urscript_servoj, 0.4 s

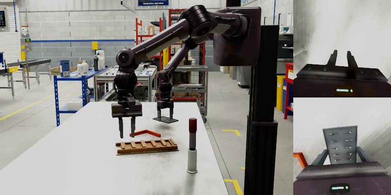R joints 72 59 -123 84 -41 -5 -19, 397 -385 816, 0 0 -100, -70 -71 0, 96. L joints 98 54 -133 66 -58 18 -150, 521 482 976, 0 0 -100, 97 26 0, 31. Torso joints 880. Base. Camera 348 1609 1336, 8 -98 -19, -100 -8 -1
servoj([1.2486, 1.0262, -2.1387, 1.4744, -0.7153, -0.0938, -0.3383]) # right
rq_move(33) # right
servoj([1.7151, 0.9434, -2.3162, 1.1511, -1.0139, 0.3196, -2.6096]) # left
rq_move(183) # left
set_torso([0.880])
set_base([0.000, 0.000, 0.0000])

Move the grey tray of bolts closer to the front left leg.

servoj([1.2502, 1.0432, -2.1553, 1.6032, -0.7023, -0.1866, -0.6296]) # right
rq_move(56) # right
servoj([1.7174, 0.9452, -2.3163, 1.1522, -1.0153, 0.3203, -2.6110]) # left
set_base([0.000, 0.000, 0.0002])
